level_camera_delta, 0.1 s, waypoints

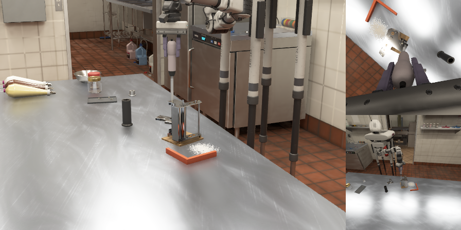R -6 311 1759, -1 100 -9, -99 0 16, 35. Base. Camera 648, 0 30 95, 100 1 0

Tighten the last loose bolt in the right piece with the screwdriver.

R500503500500500500465 B500501500
